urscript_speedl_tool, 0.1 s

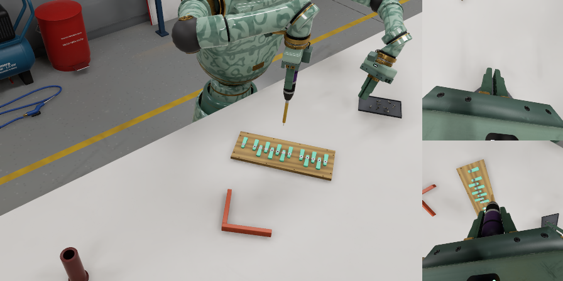R 231 701 1006, 0 100 0, 34 -1 94, 33. L 528 869 1164, -37 88 -29, -39 13 91, 6. Base. Camera 1704, 0 68 73, 100 -1 0

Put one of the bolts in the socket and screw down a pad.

speedl(in_tool([0.134, -0.144, 0.051, -0.03, 0.05, 0.36]), a=5) # right
rq_move(202) # right
speedl(in_tool([-0.184, 0.037, -0.049, -0.19, -1.13, 0.28]), a=5) # left
rq_move(237) # left
set_base([0.000, 0.000, 0.00])
